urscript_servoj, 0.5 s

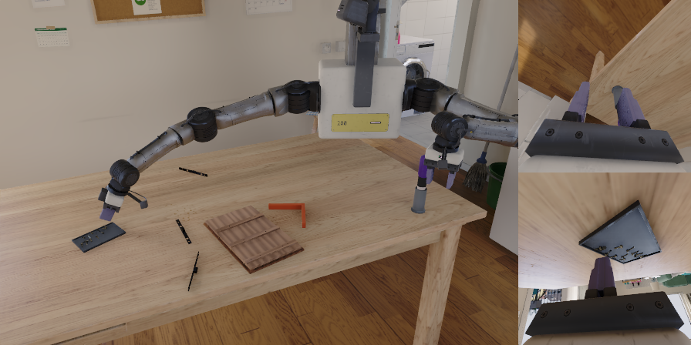R joints 69 70 -93 33 85 -46 -140, 437 -882 53, 18 -48 -86, 93 36 0, 0. L joints 75 49 -69 124 87 -103 43, 424 202 192, 1 -1 -100, -50 -87 0, 46. Torso joints 415. Base. Camera 1559 -203 763, -90 -11 -43, -10 99 -4
servoj([1.1992, 1.2245, -1.6163, 0.5696, 1.4910, -0.8072, -2.4452]) # right
rq_move(255) # right
servoj([1.3069, 0.8551, -1.2117, 2.1702, 1.5156, -1.7934, 0.7523]) # left
rq_move(130) # left
set_torso([0.415])
set_base([0.000, 0.000, 0.0000])

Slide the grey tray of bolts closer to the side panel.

servoj([1.1878, 1.2304, -1.6174, 0.5849, 1.4887, -0.7984, -2.4315]) # right
set_base([0.000, 0.000, 0.0001])
